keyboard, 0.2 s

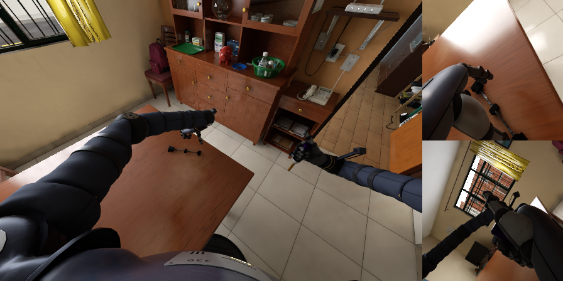R 316 427 297, -87 -28 -42, -40 -12 91, 0, tips 68 94 79, 21 33 75, 6 29 63, -11 27 57, -27 35 68. L -107 617 528, -2 100 -9, 87 -3 -49, 96, tips 15 12 123, 24 -105 124, 6 -106 125, -10 -41 66, -21 -39 60. Base. Head 9 50. Camera 698, 0 77 64, 100 0 0

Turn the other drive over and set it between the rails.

L> a4 f5 s20 k3 q10 j2
